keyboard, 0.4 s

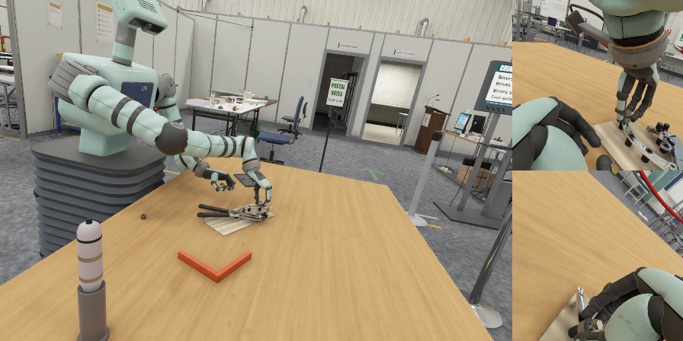R 73 411 935, 0 100 0, 74 0 -67, 13, tips 13 26 105, 20 51 106, 5 52 106. L -49 396 961, 47 50 -72, -84 0 -55, 5, tips 15 -27 90, 15 -52 91, 5 -37 62. Base. Camera 449, 4 30 95, 99 -14 0

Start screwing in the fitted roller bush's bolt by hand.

R> d1 w1 x2 L> x1
